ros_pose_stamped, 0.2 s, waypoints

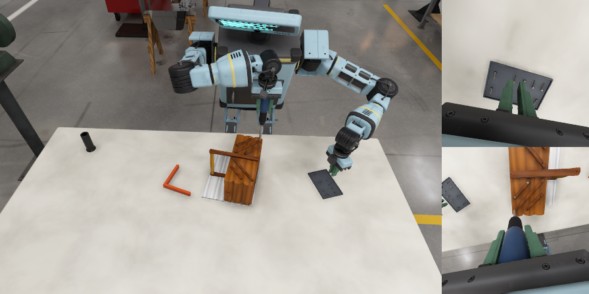R 352 26 1091, 0 0 -100, 1 -100 0, 34. L 435 355 820, 0 0 -100, 93 37 0, 10. Base. Camera 1283 -98 1823, -70 -4 -71, -5 100 0
right_pose: {position: {x: 0.3522, y: 0.0260, z: 1.0908}, orientation: {x: -1.000, y: -0.003, z: 0.001, w: 0.000}}
right_gripper: {position: 0.0340}
left_pose: {position: {x: 0.4350, y: 0.3545, z: 0.8201}, orientation: {x: 0.560, y: 0.828, z: 0.000, w: 0.001}}
left_gripper: {position: 0.0096}
base: {forward: 0.0000, left: 0.0000, turn_left: 0.000}

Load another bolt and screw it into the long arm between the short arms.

right_pose: {position: {x: 0.3519, y: 0.0269, z: 1.0925}, orientation: {x: -1.000, y: -0.003, z: 0.000, w: 0.003}}
right_gripper: {position: 0.0006}
left_pose: {position: {x: 0.4350, y: 0.3546, z: 0.8195}, orientation: {x: 0.561, y: 0.828, z: 0.000, w: 0.002}}
left_gripper: {position: 0.0098}
base: {forward: 0.0000, left: -0.0003, turn_left: 0.000}
